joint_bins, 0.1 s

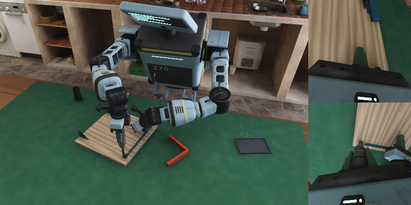R joints 123 8 -84 52 -94 97 -57, 651 -88 151, 1 -3 -100, -98 -18 0, 35. L joints 107 13 -92 81 -65 59 -64, 461 -97 29, -33 -58 -74, -87 50 -1, 0. Torso joints 341. Base. Camera 1317 261 889, -76 -23 -60, -27 96 -1

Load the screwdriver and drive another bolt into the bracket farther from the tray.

128 128 128 128 128 128 128 58 128 128 128 128 128 128 128 1 128 128 128 128
